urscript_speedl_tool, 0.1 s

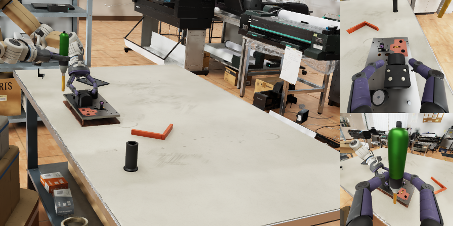R -367 428 1781, 56 22 80, 82 0 -58, 27, tips 0 -22 146, 0 21 146. L -306 606 1933, 35 56 -75, -91 0 -43, 56, tips 0 37 146, 0 -36 146. Base. Camera 1457, 3 33 94, 100 -8 0

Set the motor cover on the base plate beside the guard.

speedl(in_tool([0.000, 0.000, 0.000, 0.00, 0.00, 0.00]), a=5) # right
rq_move(231) # right
set_thumb([0.000, 0.000, 0.000]) # right
set_index([0.000, 0.000, 0.000]) # right
speedl(in_tool([0.021, -0.002, -0.040, 0.00, 0.00, 0.00]), a=5) # left
rq_move(141) # left
set_thumb([0.000, 0.000, 0.000]) # left
set_index([0.000, 0.000, 0.000]) # left
set_base([0.000, 0.000, 0.00])
